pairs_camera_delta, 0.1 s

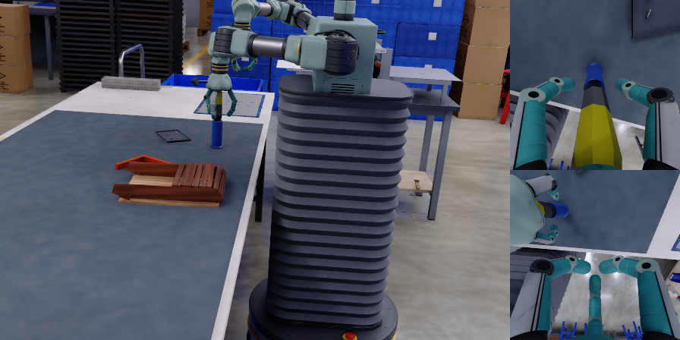R -57 -379 2237, -5 94 33, 48 -26 83, 15, tips 0 -15 133, 13 8 133, -13 8 132. L -138 -212 2162, -7 94 33, -72 -27 64, 69, tips 0 42 146, 37 -21 146, -37 -21 147. Base. Camera 652, 5 -94 -33

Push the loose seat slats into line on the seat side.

R: position x=+0 y=+0 z=+0 grip=+1 thumb thumb_x=+0 thumb_y=+0 thumb_z=+0 index index_x=+0 index_y=+1 index_z=+0 middle middle_x=+0 middle_y=+0 middle_z=+0 | L: position x=+0 y=-6 z=-1 rotation rx=+0.1 ry=+0.1 rz=+0.0 grip=+1 thumb thumb_x=+0 thumb_y=+0 thumb_z=+0 index index_x=+0 index_y=+0 index_z=+0 middle middle_x=+0 middle_y=+0 middle_z=+0 | base forward=+0 left=+0 turn_left=+0.0
